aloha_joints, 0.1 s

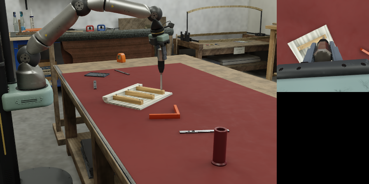R joints 22 43 -3 59 11 68 -42, 681 -248 208, 21 6 -98, 24 -97 -1, 33. Torso joints 429. Base. Camera -24 -1748 496, 34 90 -28, 93 -36 -2
[0.387, 0.758, -0.054, 1.038, 0.192, 1.179, -0.728, 0.30, 0.429, 0.000, 0.000, 0.000]

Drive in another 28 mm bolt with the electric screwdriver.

[0.413, 0.681, -0.058, 1.192, 0.266, 1.053, -0.807, 0.01, 0.429, 0.000, 0.000, 0.000]
